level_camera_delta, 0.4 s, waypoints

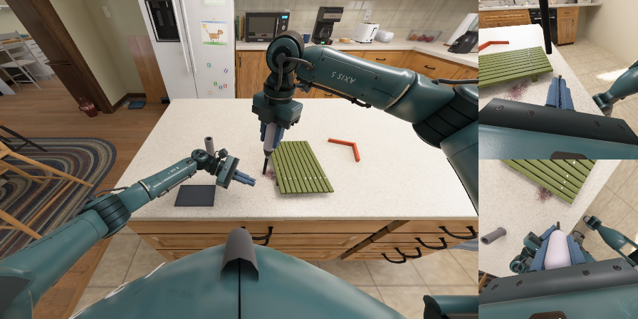R 87 278 356, 0 100 2, 69 1 -72, 33. L 46 471 355, 92 29 -27, -34 24 -91, 2. Base. Head 0 45. Camera 552, 0 71 71, 100 0 0

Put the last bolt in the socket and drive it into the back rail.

R500499500500500500467 L532491505468465485498 B500500500 E499500
